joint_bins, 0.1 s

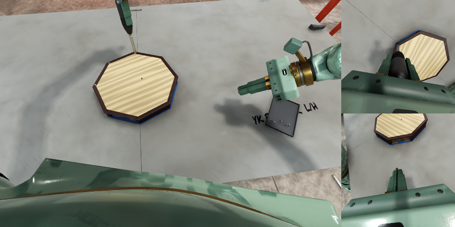R joints 104 66 -109 113 141 -52 127, 455 -180 119, 0 73 -68, 100 0 0, 2. L joints 115 25 -107 57 -107 104 -52, 652 228 189, 0 0 -100, -75 -66 0, 36. Torso joints 235. Base. Camera 172 8 486, 43 6 -90, 14 -99 0

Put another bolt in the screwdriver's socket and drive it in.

128 128 128 128 128 128 128 0 128 128 128 128 128 128 128 34 128 128 128 128
